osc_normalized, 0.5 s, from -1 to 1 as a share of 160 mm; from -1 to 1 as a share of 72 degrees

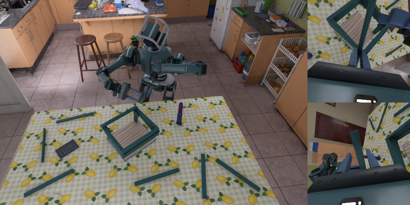R 550 49 377, 0 97 -26, 50 -22 -84, 44. L 464 80 328, 49 -23 -84, 0 -97 26, 10. Base. Camera 1457 482 1283, -68 -24 -70, -31 95 -2

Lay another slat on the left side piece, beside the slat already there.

[0.002, 0.065, -0.019, 0.000, 0.000, -0.007, 0.20, 0.001, -0.002, -0.002, -0.002, -0.001, -0.002, 1.00, 0.000, 0.000, 0.000]
